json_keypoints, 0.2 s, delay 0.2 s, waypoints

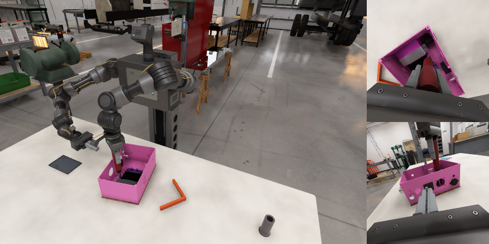R 500 -50 127, 0 99 -16, 100 0 0, 2. L 553 144 181, 1 1 -100, -50 -87 -2, 35. Base. Camera 1080 709 838, -78 -35 -53, -43 90 4
{"right": {"points": [500.6, -168.2, 146.9, 489.5, -49.8, 127.5, 511.3, -49.7, 127.5]}, "left": {"points": [552.1, 141.9, 301.2, 539.1, 120.1, 180.8, 566.4, 167.4, 181.6]}, "base": [0.0, 0.0, 0.000]}

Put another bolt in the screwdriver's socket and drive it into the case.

{"right": {"points": [500.6, -168.1, 147.0, 490.7, -49.7, 127.3, 510.7, -49.8, 127.2]}, "left": {"points": [551.4, 140.7, 332.5, 541.3, 124.2, 212.2, 562.4, 160.7, 212.8]}, "base": [0.0, 0.0, -0.001]}
